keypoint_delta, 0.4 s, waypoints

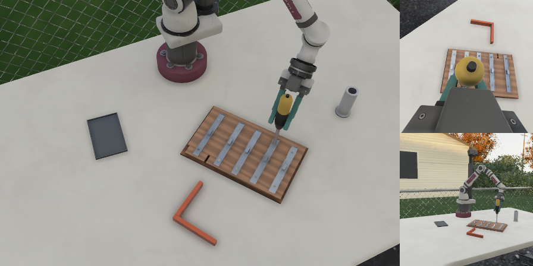R 215 927 662, -31 78 -54, -87 0 49, 32. Camera 1071, 0 83 56, 100 0 0

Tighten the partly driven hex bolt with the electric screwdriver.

R500504500472500516528500484
